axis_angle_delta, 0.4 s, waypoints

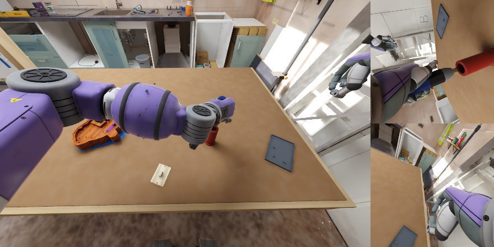R 480 -420 1031, 0 0 -100, 87 -50 0, 3, tips 18 34 106, 18 60 108, 7 44 74, -10 40 66. L 540 -110 937, 91 10 -41, -9 99 6, 0, tips 65 -96 78, 21 -35 80, 5 -32 71, -11 -26 52. Base. Head 0 50. Camera 179 0 1253, 64 0 -77, 0 -100 0

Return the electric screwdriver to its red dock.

right position: 0.0 0.0 0.0; gripper: 0.3; thumb: 0.0 0.1 0.0; index: 0.0 0.0 0.0; middle: 0.0 0.0 0.0; ring: 0.0 0.0 0.0
left position: -0.1 0.1 -2.7; rotation: -0.09 0.99 -0.13 0.3; gripper: 0.0; thumb: -0.1 0.0 0.2; index: 0.1 -0.1 -0.7; middle: 0.1 -0.2 -0.5; ring: 0.0 -0.5 -0.2
